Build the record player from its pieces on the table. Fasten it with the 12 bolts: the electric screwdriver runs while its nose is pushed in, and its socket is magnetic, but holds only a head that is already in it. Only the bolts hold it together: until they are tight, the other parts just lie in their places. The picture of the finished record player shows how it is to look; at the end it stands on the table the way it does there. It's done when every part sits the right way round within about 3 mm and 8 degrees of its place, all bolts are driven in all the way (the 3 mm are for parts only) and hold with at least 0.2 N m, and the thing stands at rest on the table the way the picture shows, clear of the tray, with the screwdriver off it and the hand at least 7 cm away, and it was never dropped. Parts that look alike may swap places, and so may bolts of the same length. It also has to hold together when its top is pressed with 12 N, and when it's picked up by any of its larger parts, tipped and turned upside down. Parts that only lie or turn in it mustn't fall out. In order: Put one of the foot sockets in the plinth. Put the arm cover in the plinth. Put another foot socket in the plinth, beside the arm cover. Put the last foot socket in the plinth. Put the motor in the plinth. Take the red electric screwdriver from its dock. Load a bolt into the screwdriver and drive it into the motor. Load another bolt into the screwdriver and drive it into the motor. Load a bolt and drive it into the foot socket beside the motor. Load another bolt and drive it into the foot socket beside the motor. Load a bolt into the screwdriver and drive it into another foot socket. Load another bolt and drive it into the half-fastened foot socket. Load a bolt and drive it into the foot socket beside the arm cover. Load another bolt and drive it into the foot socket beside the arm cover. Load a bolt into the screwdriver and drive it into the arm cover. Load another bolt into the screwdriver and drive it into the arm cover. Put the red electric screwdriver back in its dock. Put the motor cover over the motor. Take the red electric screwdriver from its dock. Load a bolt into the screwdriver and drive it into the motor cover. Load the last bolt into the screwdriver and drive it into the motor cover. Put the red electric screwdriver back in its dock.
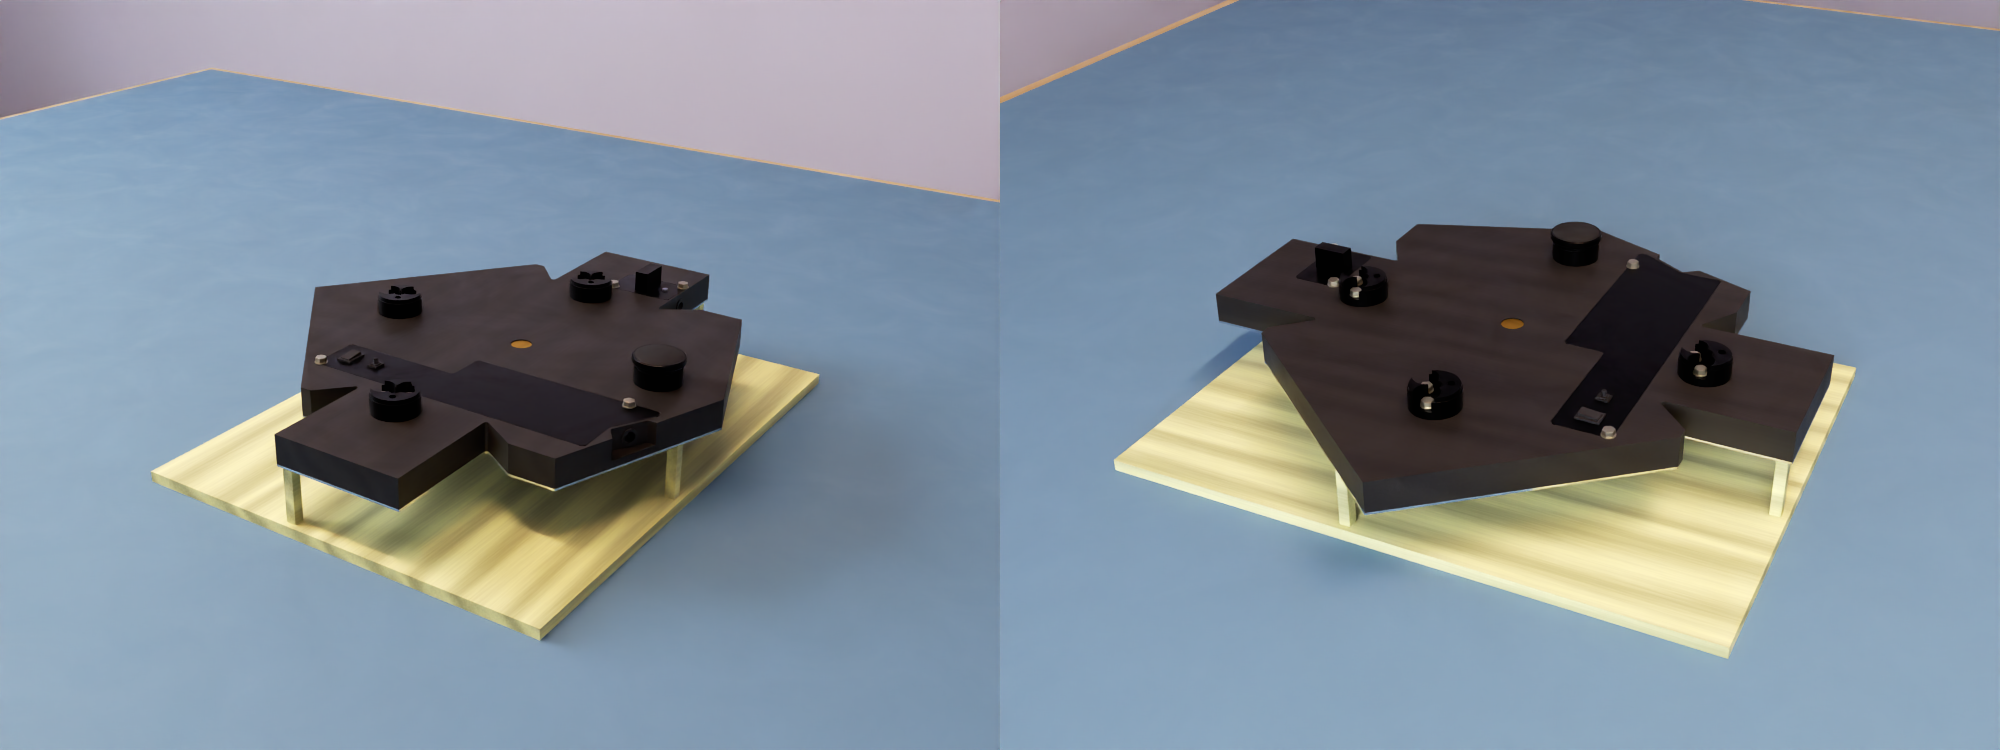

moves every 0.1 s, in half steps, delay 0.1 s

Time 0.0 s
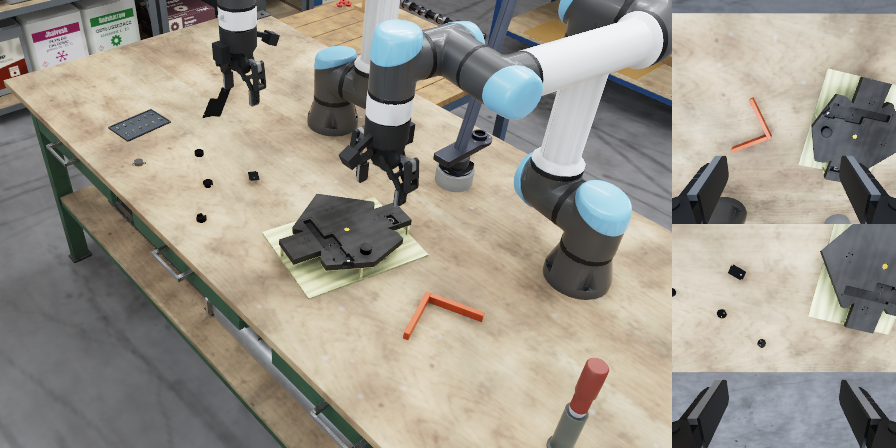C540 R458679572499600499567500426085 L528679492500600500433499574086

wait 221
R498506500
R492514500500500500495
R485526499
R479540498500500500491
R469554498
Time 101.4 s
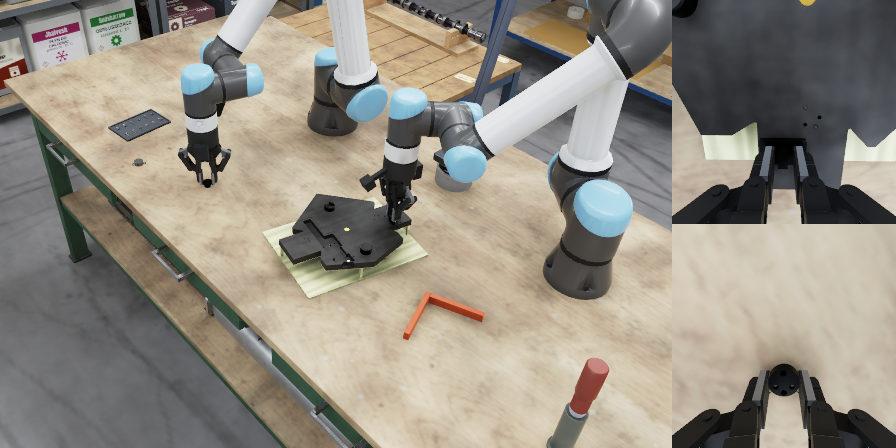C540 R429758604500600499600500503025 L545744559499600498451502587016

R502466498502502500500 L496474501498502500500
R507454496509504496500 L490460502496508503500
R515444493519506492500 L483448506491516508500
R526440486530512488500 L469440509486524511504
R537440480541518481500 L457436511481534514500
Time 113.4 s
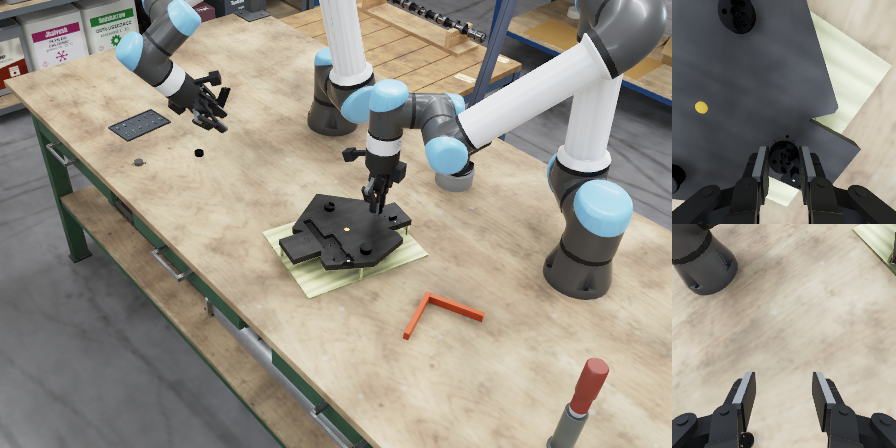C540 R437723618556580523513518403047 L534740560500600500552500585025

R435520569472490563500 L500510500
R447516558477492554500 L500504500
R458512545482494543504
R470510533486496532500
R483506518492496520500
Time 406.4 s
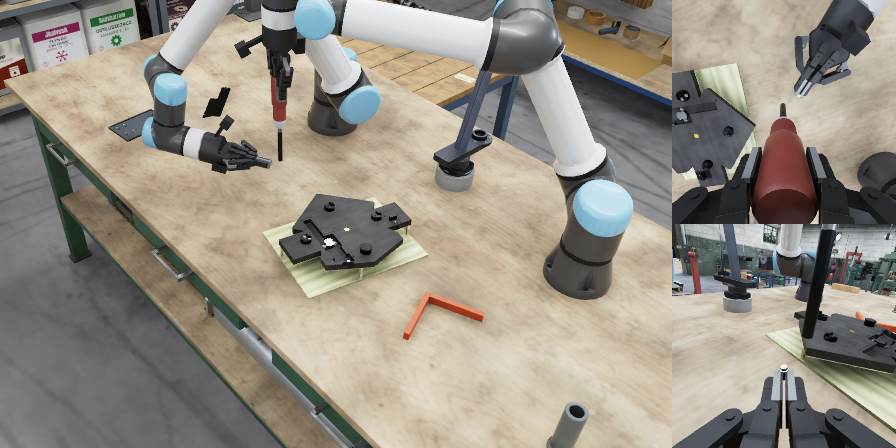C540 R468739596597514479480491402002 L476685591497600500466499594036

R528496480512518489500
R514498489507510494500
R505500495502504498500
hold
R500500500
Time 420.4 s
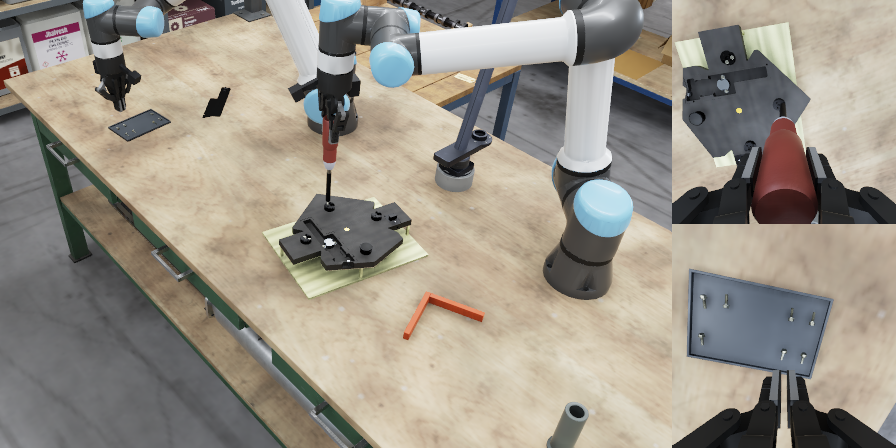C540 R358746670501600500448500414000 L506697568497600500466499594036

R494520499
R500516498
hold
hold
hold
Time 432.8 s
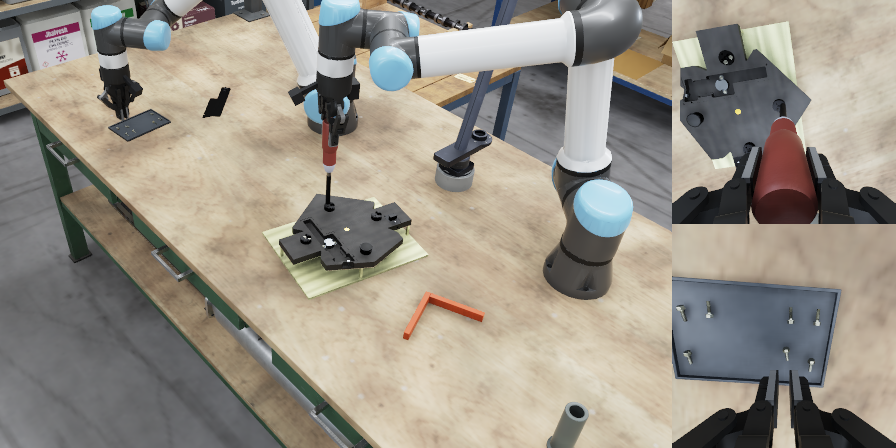C540 R359753670498600502439500421009 L506699568497600500466499594036

R501518496500486502500 L502504500
R502514498500490502500 L500506500
R500512498
R498508500
R500506500
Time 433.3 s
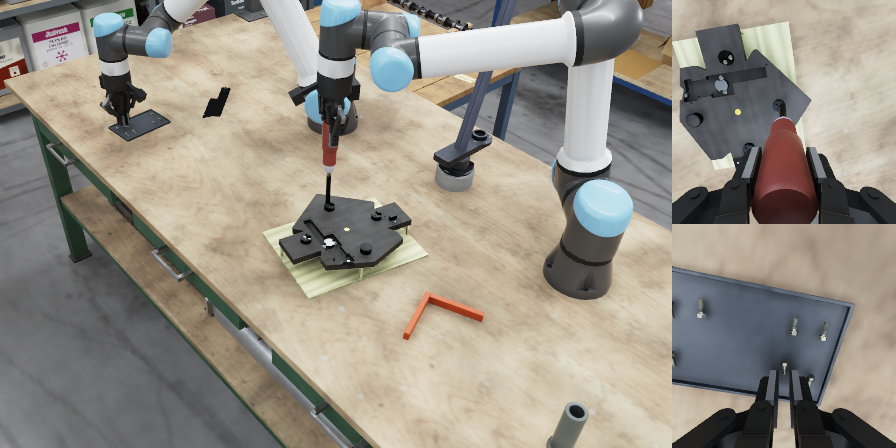C540 R359758669497600502448500414009 L506699568497600500466499594036

R500504500
hold
R500500500
hold
hold
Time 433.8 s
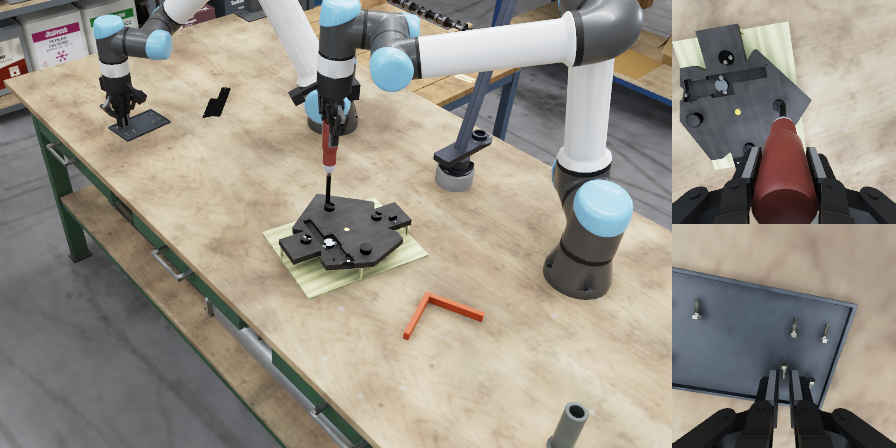C540 R359759669497600502448500415009 L506699568497600500466499594036

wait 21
R500500500500500500503 L500502500
R500500500500500500503
L502502500
R500500500500500500496
L504502499
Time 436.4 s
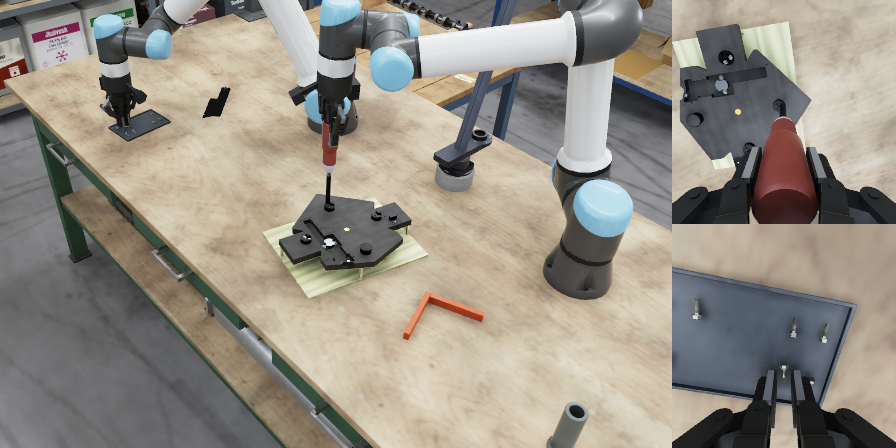C540 R359758669497600502448500415012 L506699568497600500466499594036

R502500500
R504500497 L502502498
R504500497 L500502500
hold
L496502501
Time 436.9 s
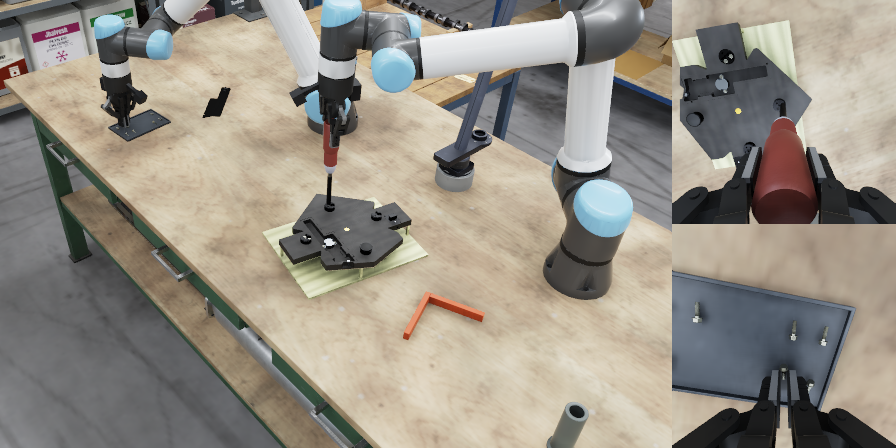C540 R360758669497600502448500415006 L506700568497600501466499594036

hold
L494502499
hold
L498500500
hold
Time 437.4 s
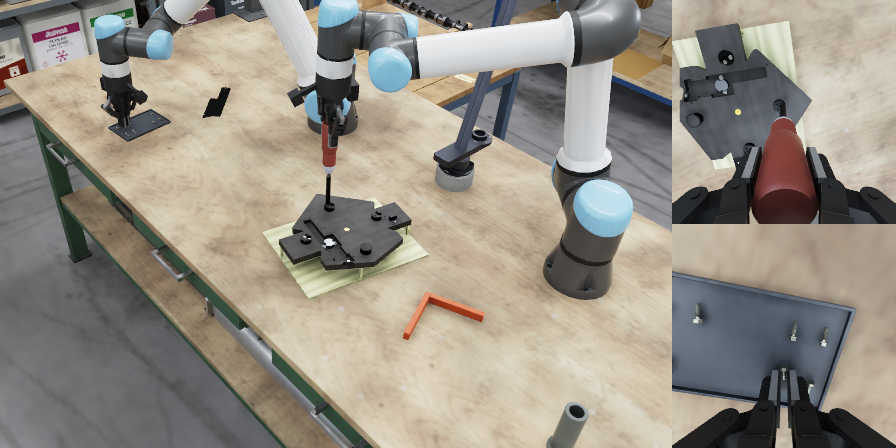C540 R360758669497600502448500415006 L505700568498600500466499594036

L502500500
L504500499
hold
hold
hold
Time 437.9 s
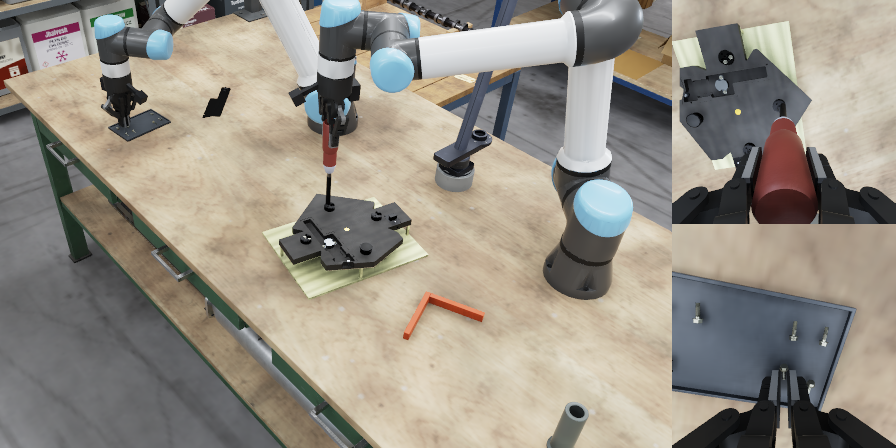C540 R360758669497600502448500415006 L506700568497600501466499594036

hold
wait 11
R500500500500500500494
L500502500
hold
L500506502
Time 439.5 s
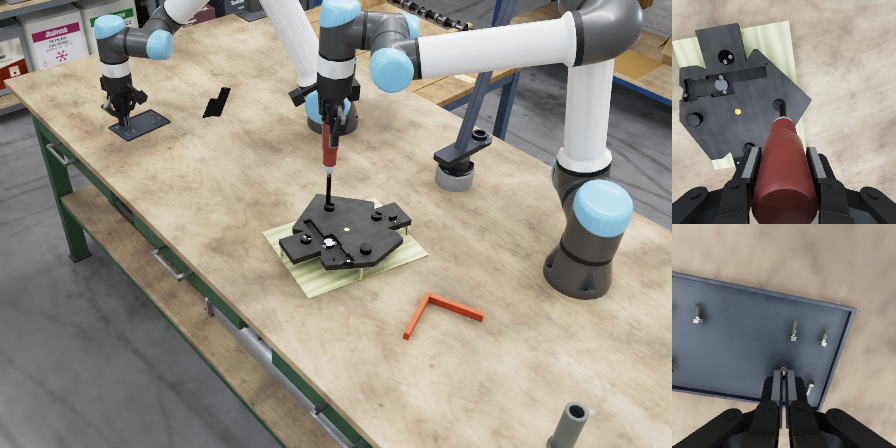C540 R360758669497600502448500415002 L506700568497600501466499594036

L500510502
L502510500
L502510500
hold
hold
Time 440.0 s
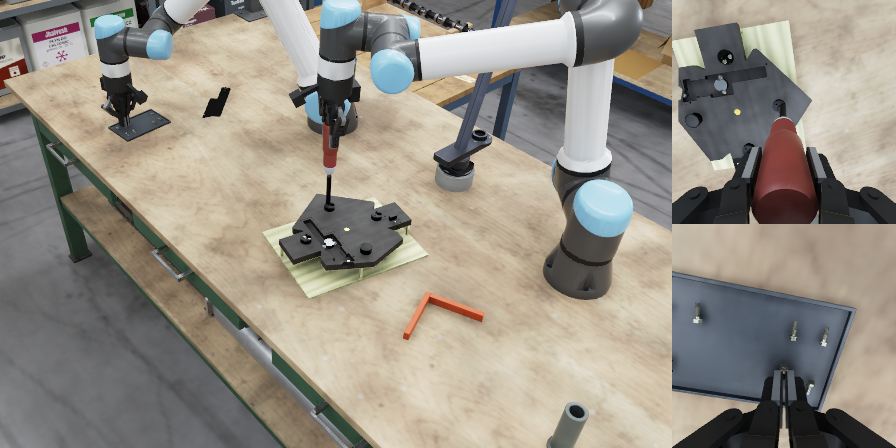C540 R360758669497600502448500415002 L506700568497600500466499594036

L502508498
L502510500
hold
L500508500
hold
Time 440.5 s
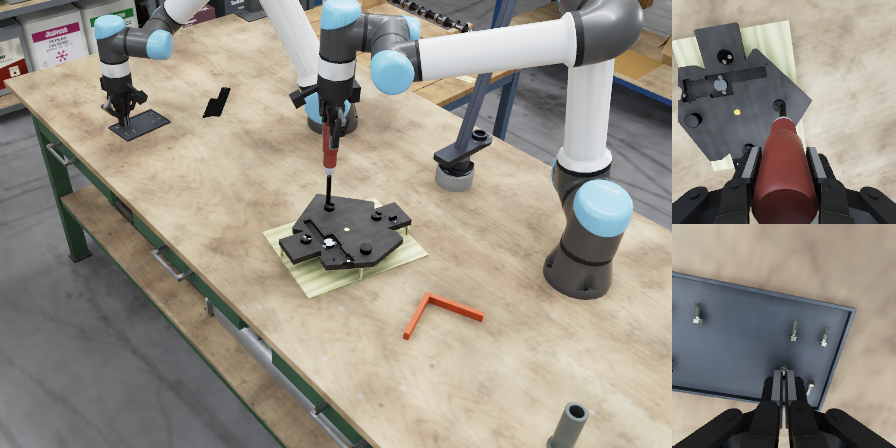C540 R360758669497600502448500415002 L506701568497600500466499594036

hold
hold
hold
hold
hold
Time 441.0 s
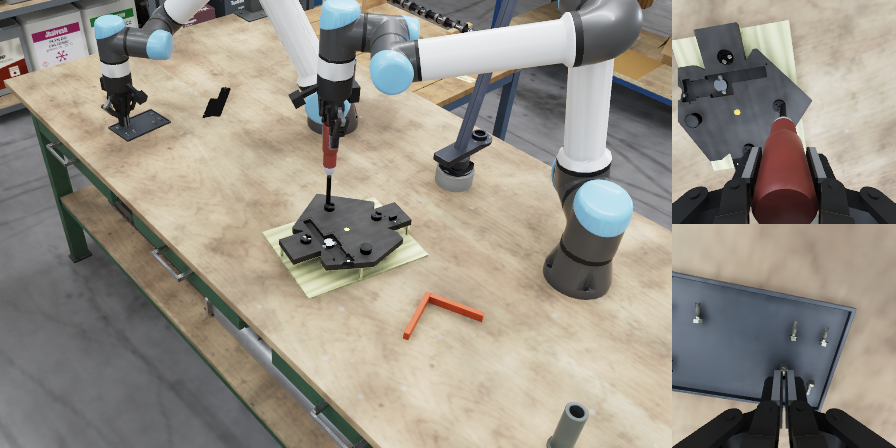C540 R360758669497600502448500415002 L506701568497600501466499594036

hold
hold
hold
hold
hold
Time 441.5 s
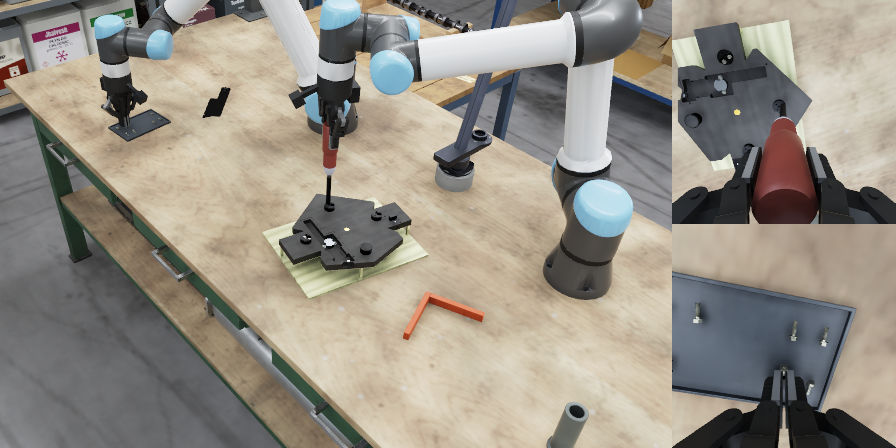C540 R360758669497600502448500415002 L506701568497600501466499594036

hold
R500502500
R500504500500500500507
hold
L500508500
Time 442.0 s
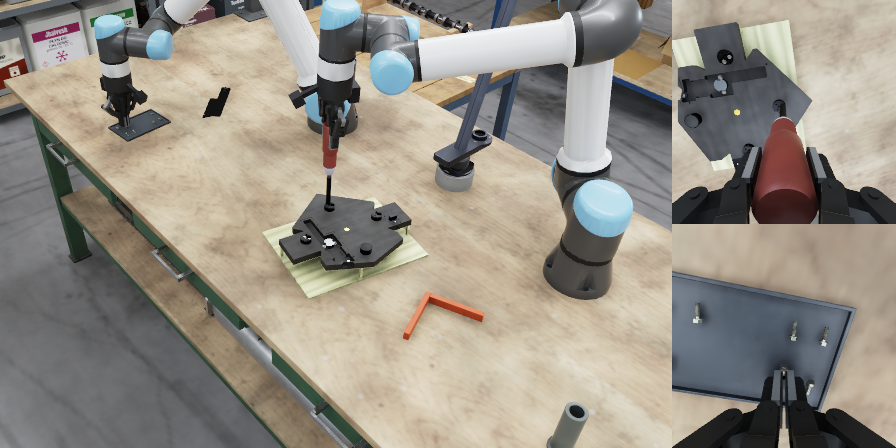C540 R360759669497600502448500415002 L506701568497600501466499594036

hold
R500502500500500500490
hold
L500508502
hold
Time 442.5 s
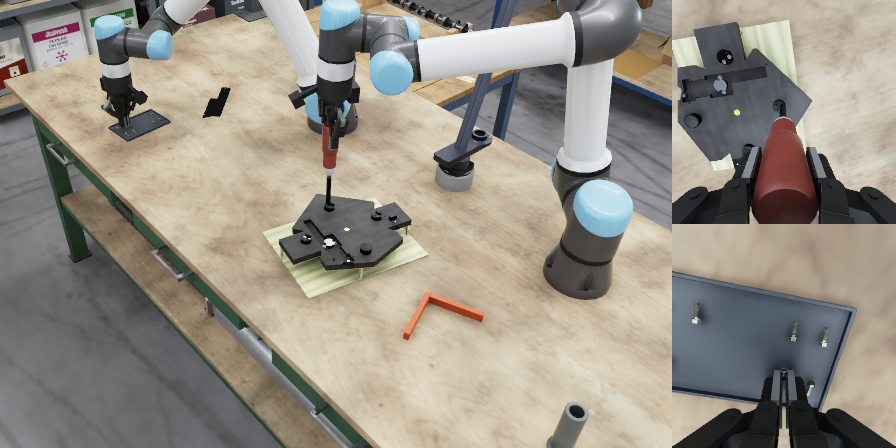C540 R360759669497600502448500415002 L506701568497600501466499594036

hold
hold
hold
hold
L500506498
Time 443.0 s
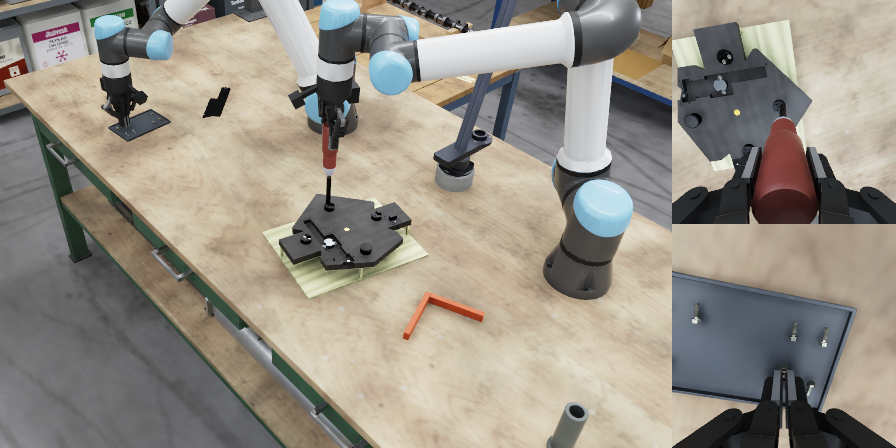C540 R360759669497600502448500415002 L506701568498600500466499594036

hold
L500508500
L502508500
hold
hold
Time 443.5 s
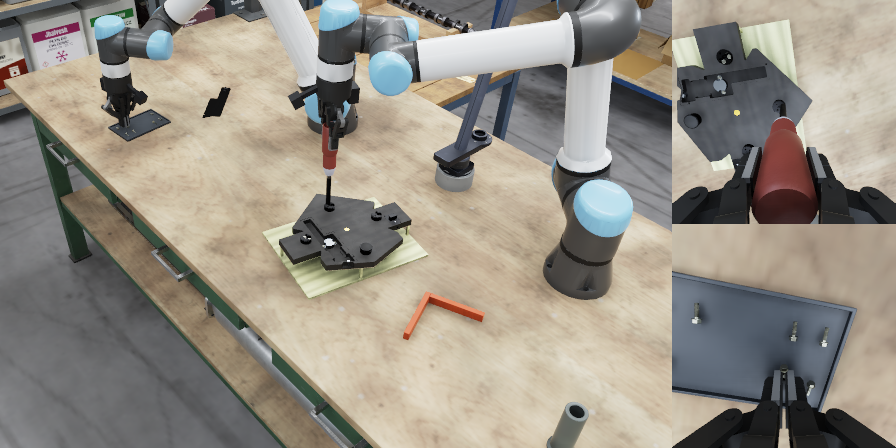C540 R360759669497600502448500415002 L506702568498600500466499594036

hold
hold
L502508500
hold
hold
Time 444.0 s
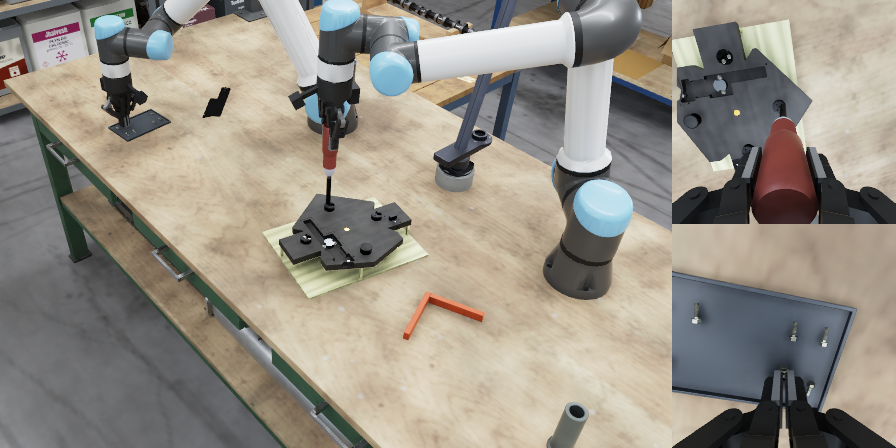C540 R360759669497600502448500415002 L506702568497600501465499594036

L500508502
hold
hold
hold
hold
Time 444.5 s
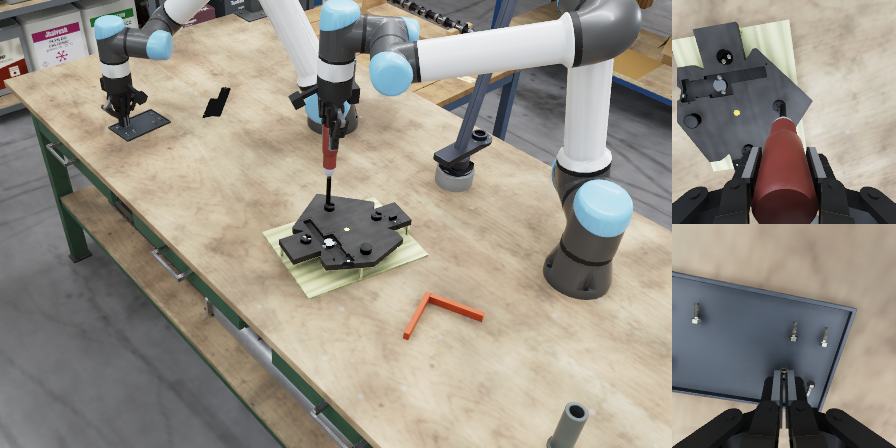C540 R360759669497600502448500415002 L506702568497600500466499594036

hold
hold
hold
hold
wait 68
R500500500 L500504500
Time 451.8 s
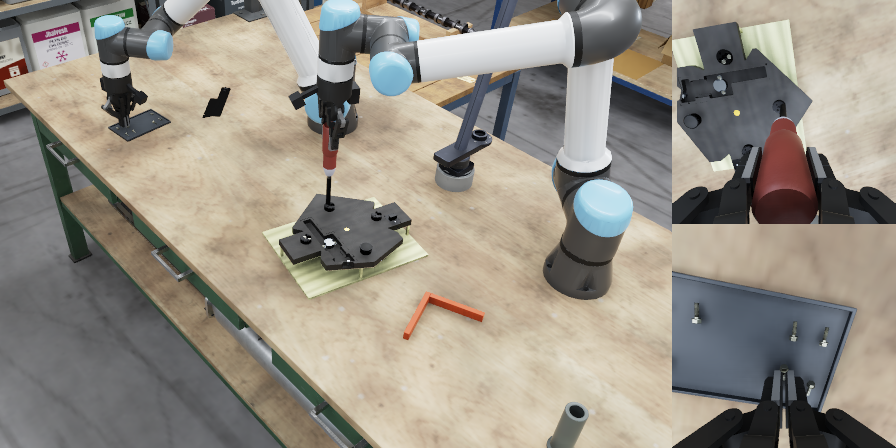C540 R360759669497600502448500415002 L506702568497600500466499594036

R500496500 L500500500
R502484500 L500490500
R505470497500500498500 L500474502
R516464488499500494500 L495458505
R528462480496500491500 L486446511
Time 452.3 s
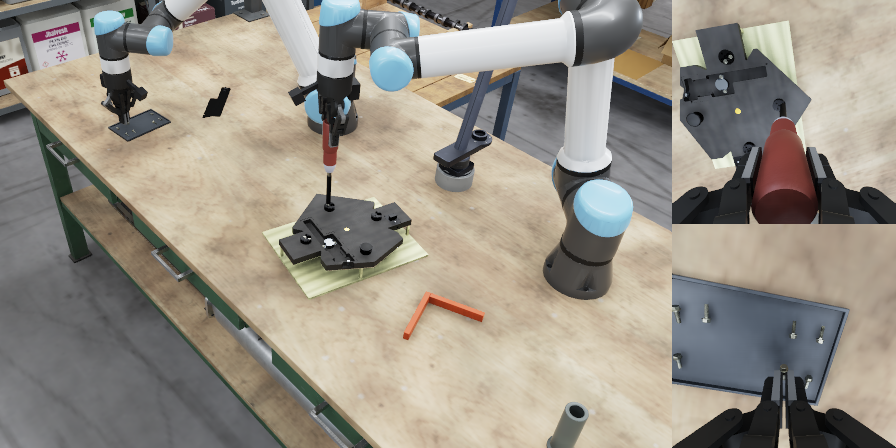C540 R360756669497600501448500415002 L506699568498600500466499594036

R543464471493498485500 L472448520
R559468461492496479500 L457450529
R574478452488496474500 L443456541
R583488446486496470500 L431466549
R586492443485496468500 L428478554
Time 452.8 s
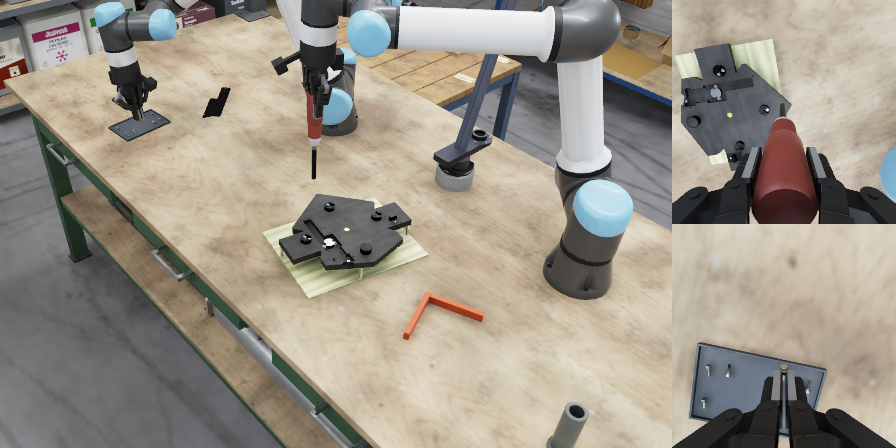C540 R376747658514599494450502413002 L495685576498600500466499594036

R590494440485496466500 L428484556
R590492440485496466500 L435492552
R588494441485496466500 L449500539
R589492438485496466500 L463506528
R590492442485496466500 L477510517
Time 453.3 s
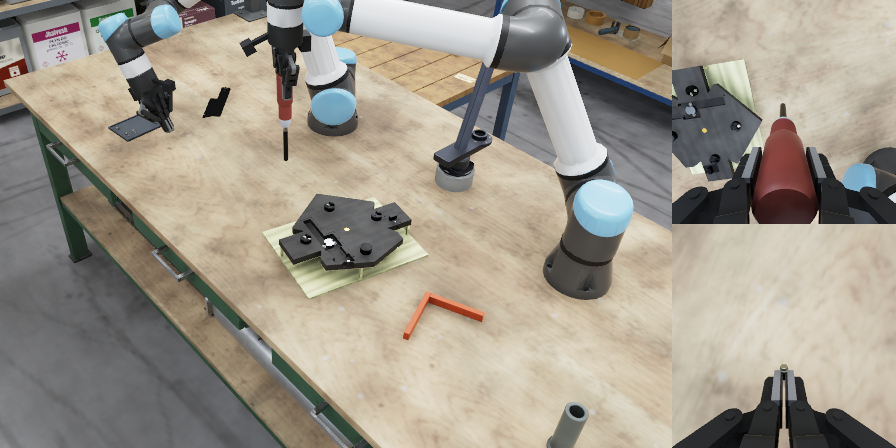C540 R399745642542589483454504411002 L479683589498600500466499594036

R592490442485496466500 L488510509
R588492441485496466500 L495508503
R587492439485496466500 L498504500
R586494441485496468500
R586494443485496468500
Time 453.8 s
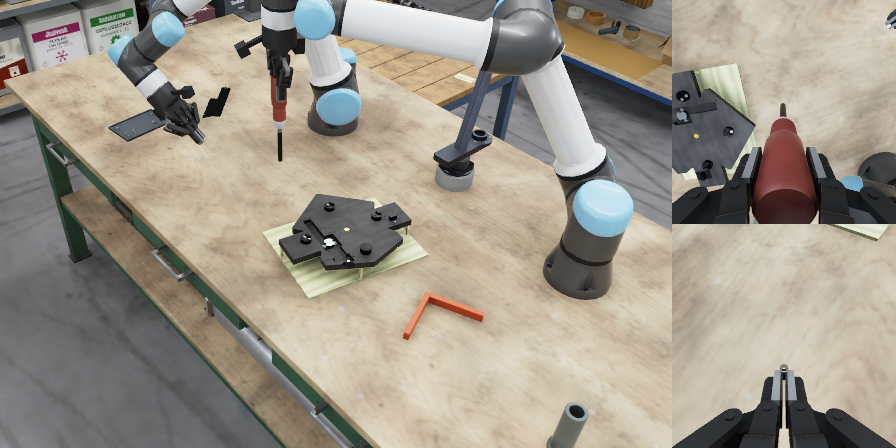C540 R423743626566570474459505409002 L476686591498600500466499594036

R584494444485496466500
R586492443485496466500
R590492442485496466500
R592492442485496468500
R588492441485498468500
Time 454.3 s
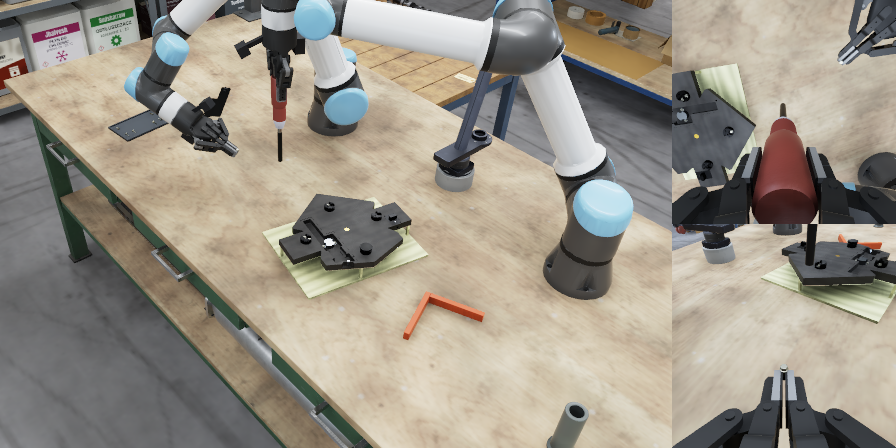C540 R447741611584545470465504407002 L476686591497600500466499594036

R584492442485498468500
R582494444487496468500
R575496449488498472500
R561496459489498478500
R545496470492500483500
